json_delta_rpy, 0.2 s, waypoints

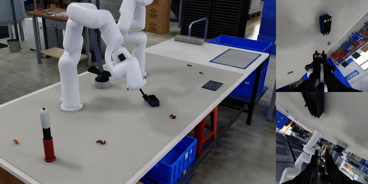R 360 -110 148, -49 76 -42, -55 -65 -53, 18. L 311 -90 193, 66 1 -75, 57 65 51, 7. Camera 1234 -1352 788, -52 75 -41, 82 58 2

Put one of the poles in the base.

{"right": {"position": {"x": 0.1, "y": -0.2, "z": 0.0}, "grip": 0.00}, "left": {"position": {"x": 2.7, "y": 0.9, "z": -4.0}, "rotation": {"roll": -0.1, "pitch": 0.0, "yaw": 0.0}, "grip": 0.10}}
